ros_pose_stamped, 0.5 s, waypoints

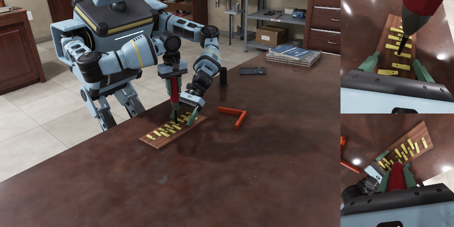R 551 -85 177, 0 0 -100, -35 -94 0, 33. L 548 -59 27, 2 -77 -64, -100 -3 0, 90. Base. Camera 1437 -889 731, -66 58 -48, 69 72 -8
right_pose: {position: {x: 0.5506, y: -0.0852, z: 0.1774}, orientation: {x: 0.984, y: -0.176, z: -0.001, w: 0.002}}
right_gripper: {position: 0.0334}
left_pose: {position: {x: 0.5481, y: -0.0588, z: 0.0266}, orientation: {x: 0.649, y: -0.630, z: 0.306, w: 0.297}}
left_gripper: {position: 0.0903}
base: {forward: 0.0000, left: 0.0000, turn_left: 0.000}

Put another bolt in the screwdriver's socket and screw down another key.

right_pose: {position: {x: 0.5507, y: -0.0852, z: 0.1734}, orientation: {x: 0.984, y: -0.177, z: -0.003, w: 0.003}}
right_gripper: {position: 0.0002}
left_pose: {position: {x: 0.5474, y: -0.0588, z: 0.0227}, orientation: {x: 0.650, y: -0.631, z: 0.303, w: 0.296}}
